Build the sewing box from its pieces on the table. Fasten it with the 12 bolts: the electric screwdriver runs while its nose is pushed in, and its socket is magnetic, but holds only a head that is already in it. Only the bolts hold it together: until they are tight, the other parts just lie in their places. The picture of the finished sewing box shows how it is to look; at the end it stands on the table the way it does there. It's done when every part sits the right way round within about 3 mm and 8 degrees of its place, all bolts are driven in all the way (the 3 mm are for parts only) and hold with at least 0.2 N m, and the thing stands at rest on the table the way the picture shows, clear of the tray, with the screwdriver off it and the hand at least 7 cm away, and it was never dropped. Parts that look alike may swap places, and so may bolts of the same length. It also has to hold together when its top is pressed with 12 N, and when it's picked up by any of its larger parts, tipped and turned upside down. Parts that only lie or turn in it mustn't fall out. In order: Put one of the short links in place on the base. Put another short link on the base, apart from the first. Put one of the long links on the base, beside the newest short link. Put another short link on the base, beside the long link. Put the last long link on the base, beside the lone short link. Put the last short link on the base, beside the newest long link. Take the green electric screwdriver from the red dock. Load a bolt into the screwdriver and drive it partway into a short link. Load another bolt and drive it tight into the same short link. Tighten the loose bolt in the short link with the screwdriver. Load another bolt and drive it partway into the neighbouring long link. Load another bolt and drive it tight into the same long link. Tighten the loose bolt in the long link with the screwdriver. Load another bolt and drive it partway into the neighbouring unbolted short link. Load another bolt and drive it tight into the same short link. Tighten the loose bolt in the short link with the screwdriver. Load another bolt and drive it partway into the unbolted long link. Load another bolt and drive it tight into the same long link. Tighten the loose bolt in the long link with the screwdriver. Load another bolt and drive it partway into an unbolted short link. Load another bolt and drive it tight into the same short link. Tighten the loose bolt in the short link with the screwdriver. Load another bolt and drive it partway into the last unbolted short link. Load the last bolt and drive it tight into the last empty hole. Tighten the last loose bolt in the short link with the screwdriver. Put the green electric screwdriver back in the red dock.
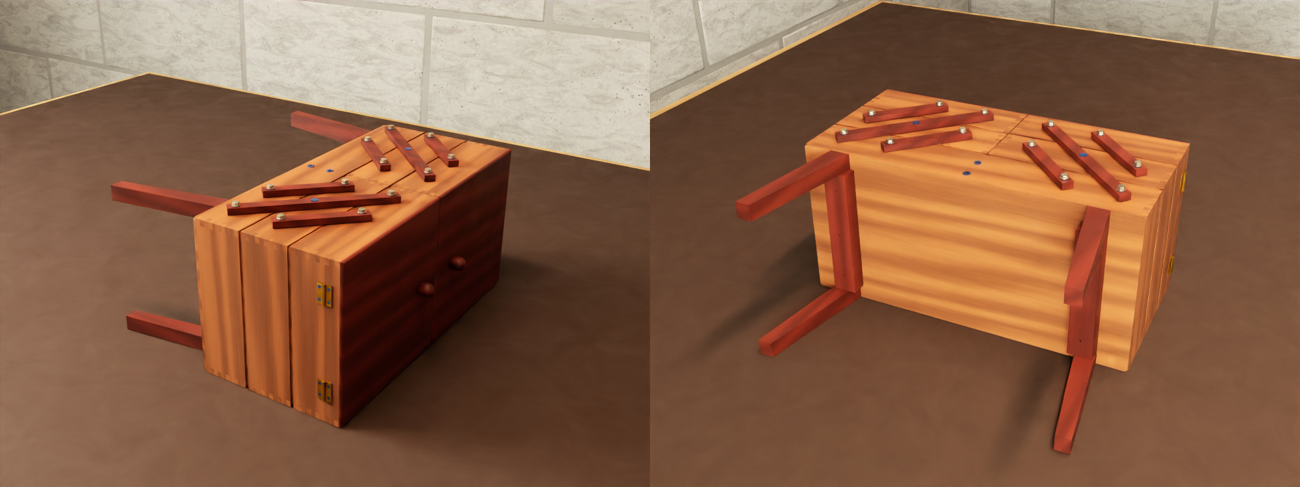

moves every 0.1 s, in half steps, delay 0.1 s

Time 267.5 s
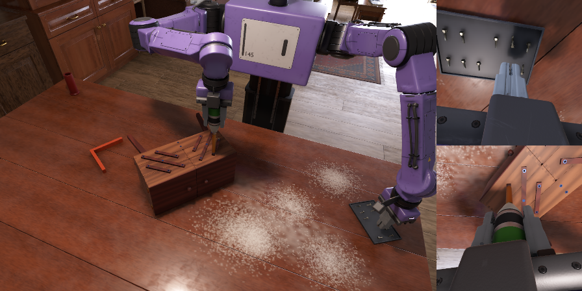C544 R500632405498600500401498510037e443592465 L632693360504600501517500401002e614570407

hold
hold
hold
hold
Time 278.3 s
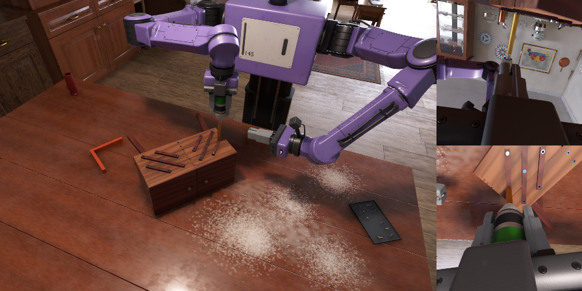C544 R504633420498600500400498510037e438591471 L526643410412514545454500411002e633580408

hold
hold
hold
hold
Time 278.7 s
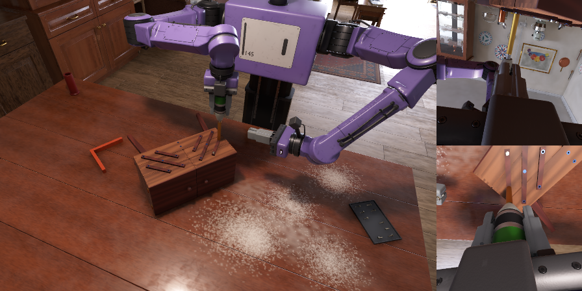C544 R504633420498600500400498510037e438591471 L526643410412514545454500411002e633580408

hold
hold
hold
hold
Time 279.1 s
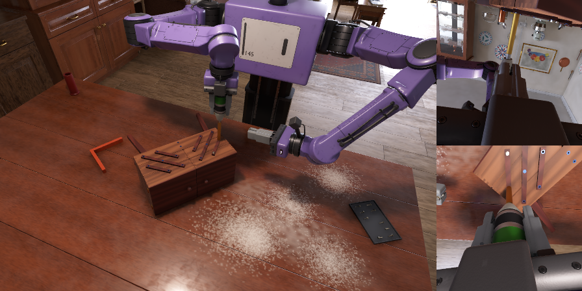C544 R504633420498600500400498509037e438591471 L526643410412514545454500411002e633580408

hold
hold
hold
hold
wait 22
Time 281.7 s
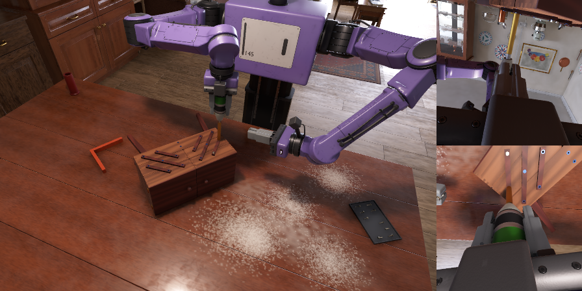C544 R504633420498600500400498510037e438591471 L526643410412514545454500411002e633580408

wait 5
R500498500 L493500503
R500488500 L486500508
R500472500e502490498 L478498512
R502458498 L473498514
R513438494 L475498514
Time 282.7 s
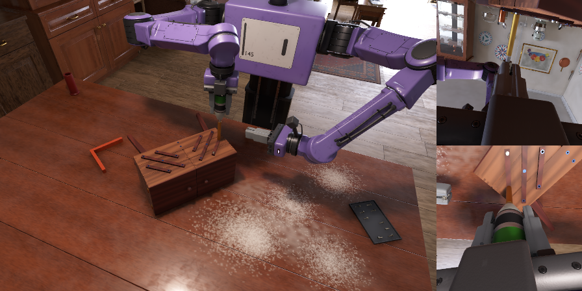C544 R504630420498600500400498510037e438589471 L523643411412514546454500411002e632580408

R531428487 L481500513
R546422480e544444469 L484502509
R555418473 L486502508
R555426473
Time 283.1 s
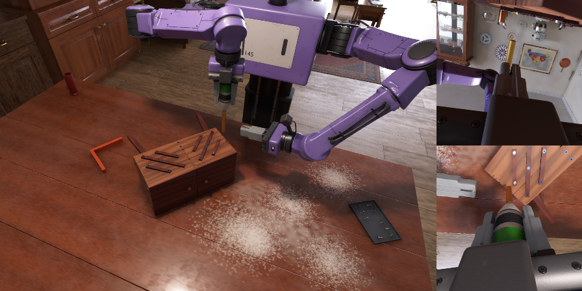C544 R510619418498600500400498510037e444581467 L520643413412514546454500411002e630581407

R549432476 L493500503
R540448483e540466479
R529462487
R518476491
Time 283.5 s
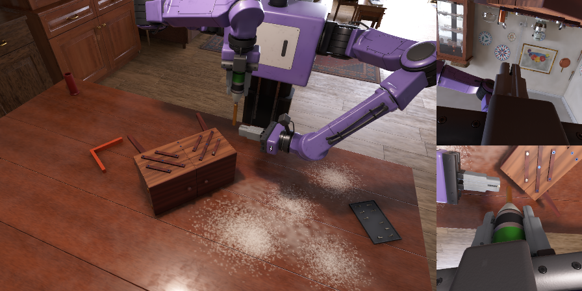C544 R517609414498600500400498510037e451574463 L519643413412514545454500411002e629581407

R509488495
hold
hold
hold
hold
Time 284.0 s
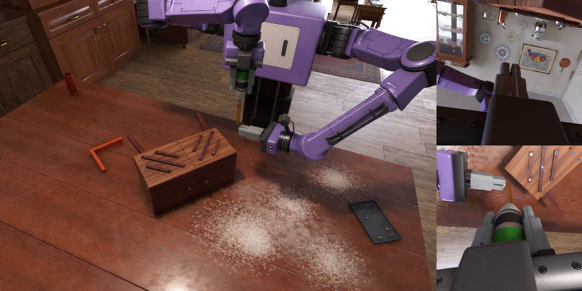C544 R518608414498600500400498510037e452574463 L519643413412514545454500411002e629581407

R500498500
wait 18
L498500502
L493500503
L489500506
L486500508
L488500508
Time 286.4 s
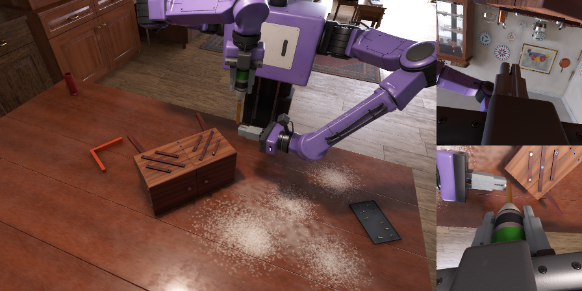C544 R518608414498600500400498510037e452574463 L518643413412514545454500411002e629581407

L491498507
hold
hold
hold
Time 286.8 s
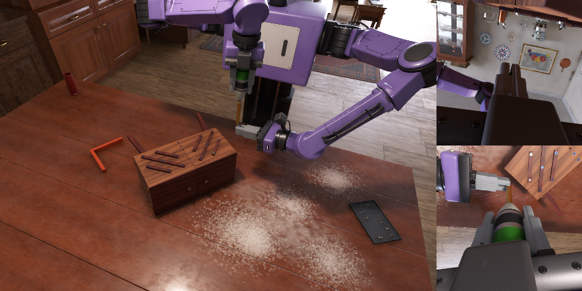C544 R518608414498600500400498510037e452574463 L517643414412514545454500411002e628582406

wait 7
R500502500
R500506500
R500510500
R500512500
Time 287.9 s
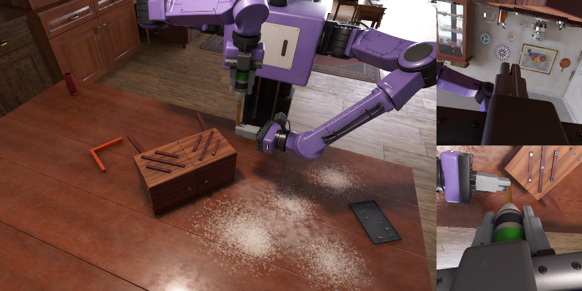C544 R518609414498600500400498510037e452574462 L517643414412514545454500411002e628582406

R500512502
R500510502
R500510502
R500510500
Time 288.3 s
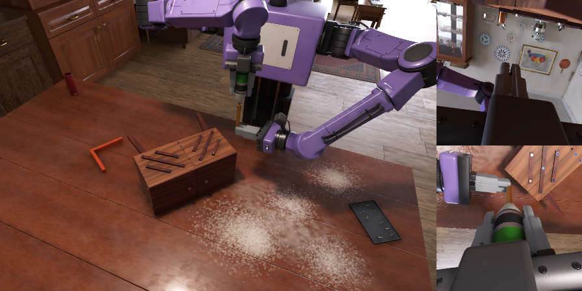C544 R518610414498600500400498510037e452575463 L517643414412515545454500411002e627582406

hold
hold
R502506500
R504504501 L500494502
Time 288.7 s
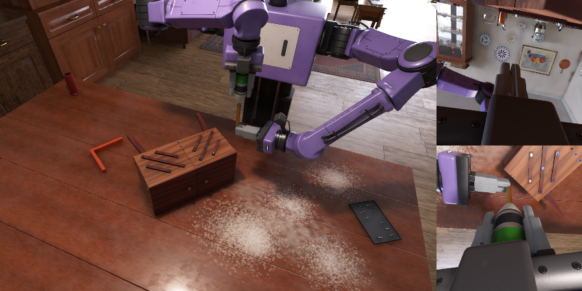C544 R518611413498600500400498510037e452575462 L517643414412515545454500411002e627581406

hold
R502504502
hold
R499504504
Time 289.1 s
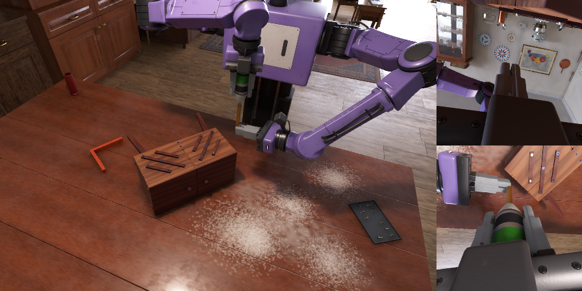C544 R518611414498600500400498510037e452575462 L517643414412515545454500411001e628581406

R498502502
hold
R500506500
hold
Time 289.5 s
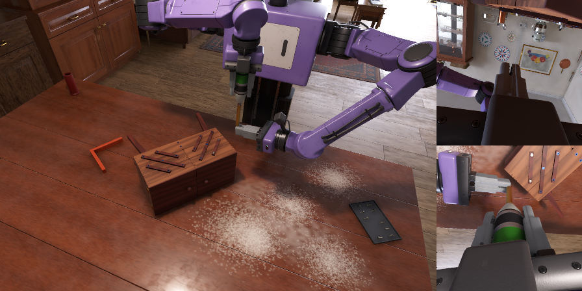C544 R518611414498600500400498510037e452575463 L517643414412515545454500411002e627581406

R502504500
R502500500
R500496500
hold
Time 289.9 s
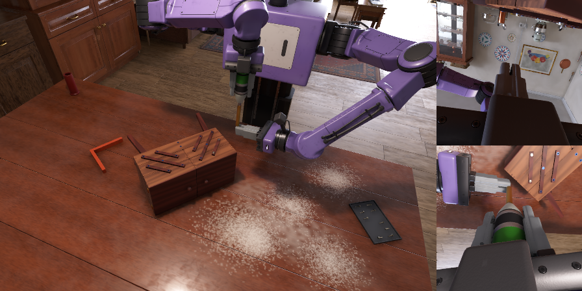C544 R518611414498600500400498510037e452575463 L517643414412515545454500411001e627581406

R500498500
hold
hold
hold
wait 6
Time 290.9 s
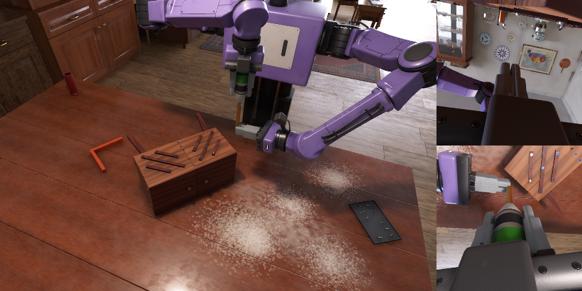C544 R518611414498600500400498510037e452574463 L517643414412515545454500411001e628581406

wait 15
L500500502500500500514
L500500502500500500513
hold
hold
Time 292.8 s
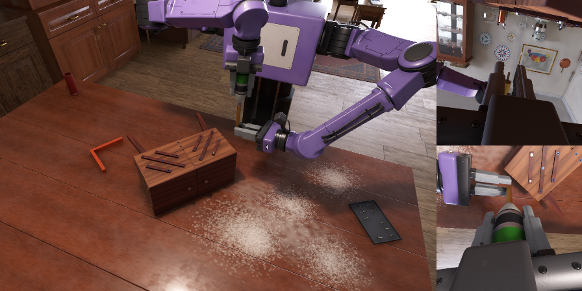C544 R518611414498600500400498510037e452575463 L517643414412515545454500411014e628581406

L502500498
R502492502 L513498494
R500488502 L524496488500500498500
R495492507e493502503 L537498484499500492500
R488498512 L546502480500500486500
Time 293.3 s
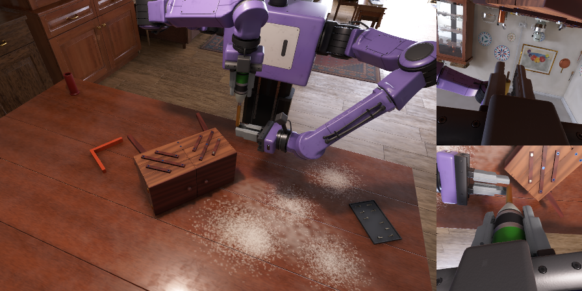C544 R518610414498600500400498510037e452574463 L519643413412515545454500411014e629580407

R481506515 L561512474500498476500
R477510518 L577522467500498465500
R472514521 L594532462501498458500
R469518525 L607540456500496451500
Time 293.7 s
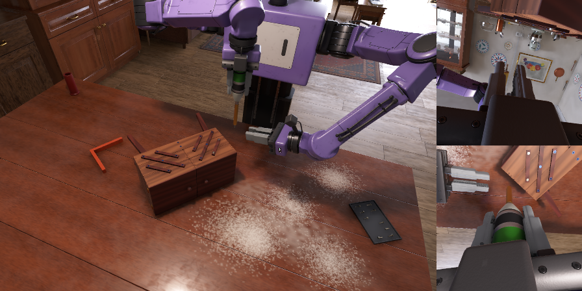C544 R515611416498600500400498510037e448576465 L529645409414527545456506411014e633573411

R467522529e465520524 L616546453501494449500
R465522528 L618548452499492449500
R464524530 L620550452499492449500
R462524530 L620550452499492449500
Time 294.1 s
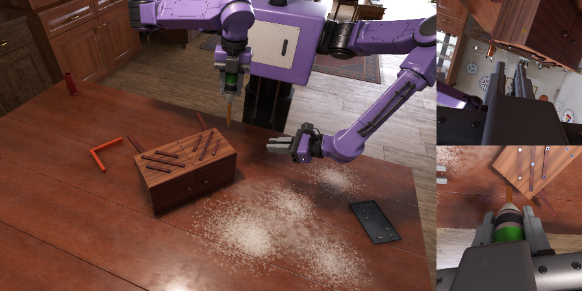C544 R510615420498600500400498510037e442579469 L547652402423548542462518409014e634564415

R464524530 L620550450499490449500
R464524530e466524533 L621550448497488449496
R469522527 L621550448497488449500
R472520523 L620550450495486448500
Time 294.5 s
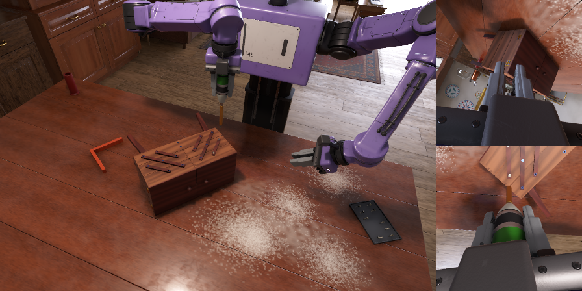C544 R504619425498600500400498510037e437583474 L566661394436567538474527407010e631558417

R476518520 L620550450495486448500
R478516519 L620550450493484448500
R483514515 L623550448493484450500
R486510512 L623552448491482450500
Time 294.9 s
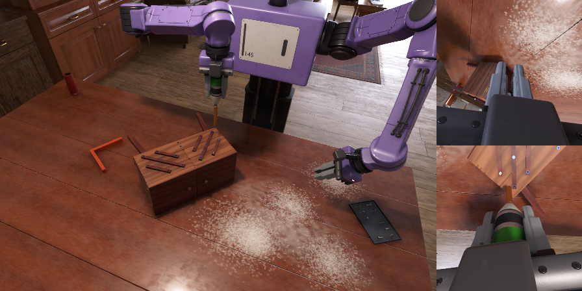C544 R500622427498600500400498510037e434584477 L582668387452581532487530405010e626555417

R488508508 L625552449490482452500
R491506507 L623552446488482451500
R495504505 L623552446488482453500
L623552446486482453500
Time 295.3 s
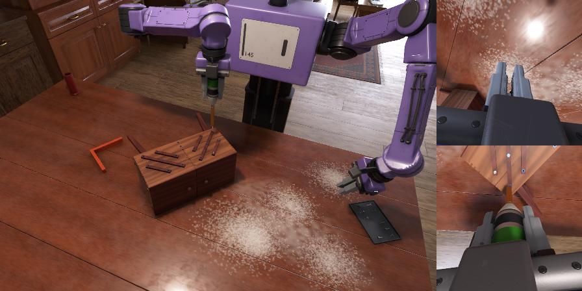C544 R498624429498600500400498510037e432586479 L602676379472593525504527404010e619556415

L623550446484480453500
L623548448484480454500
L616546449483482456500
L608544454483484460500
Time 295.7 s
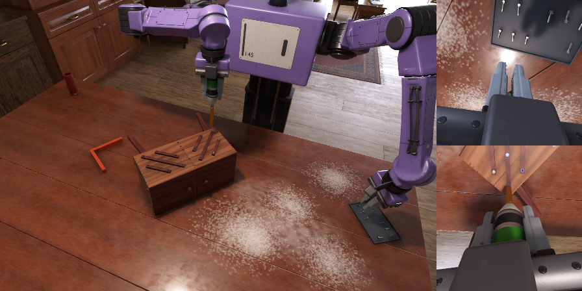C544 R498624429498600500400498510037e432586480 L624686370496599516522516404010e612564409

L592540459484486465500
L577536469487488471500
L557530475490492478500
L537524484492494486500
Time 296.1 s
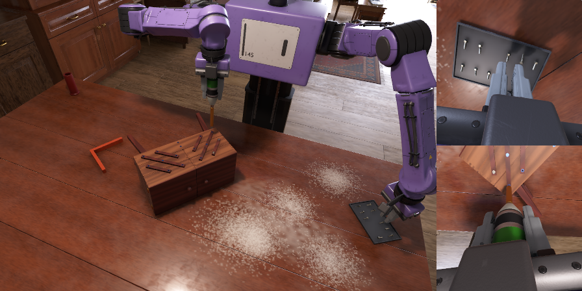C544 R498624429498600500400498510037e432586480 L639692364513599509532504405010e608571406

L522516492
L511508496497498495500
hold
L500500500
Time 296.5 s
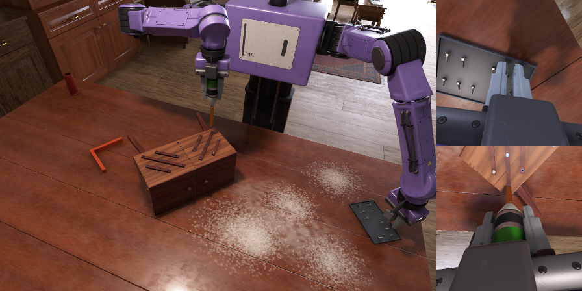C544 R498624429498600500400498510037e432586480 L643694362518598507534500406010e607574405

hold
hold
hold
hold
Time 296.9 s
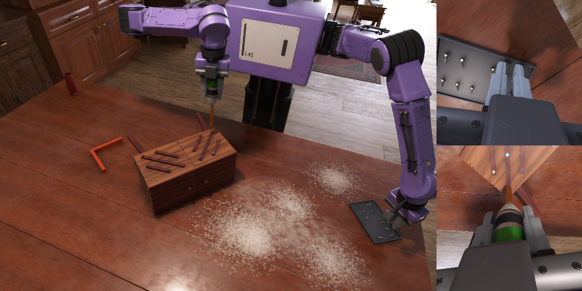C544 R498624429498600500400498510037e432586480 L643694362518598507534500406010e607574405

hold
hold
hold
hold
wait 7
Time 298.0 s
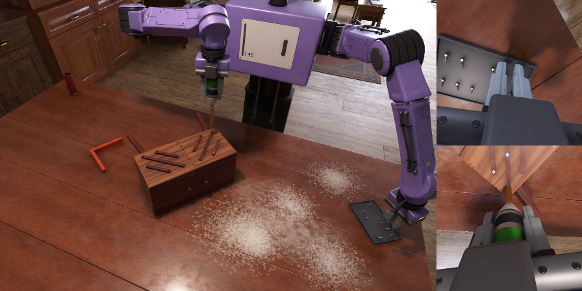C544 R498624429498600500400498510037e432586480 L643695362518598506534500406010e607574405

hold
hold
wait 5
R500500502 L500500500
R501504504 L500504500500502500500
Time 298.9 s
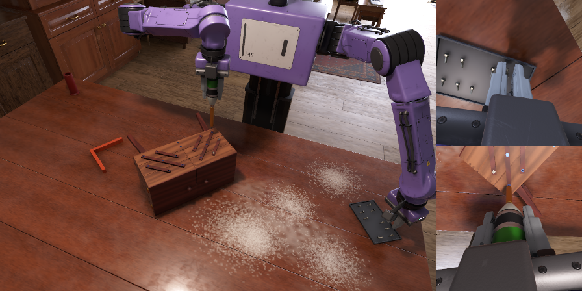C544 R498624429498600500400498510037e432586480 L643695362518598506534500406010e607574405

R503508507 L500510500500504500500
R503512507 L500516500
R503514507 L500520500500504500500
R501514504 L500520500
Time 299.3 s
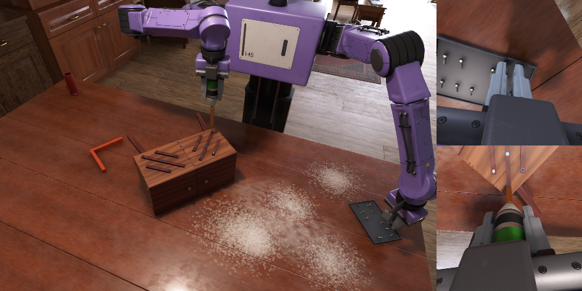C544 R498626430498600500400498510037e432587480 L643696362519598506532500405010e607576405

R500512502e498514500 L500520500
R500510502 L500518500
L500516500
L500510500
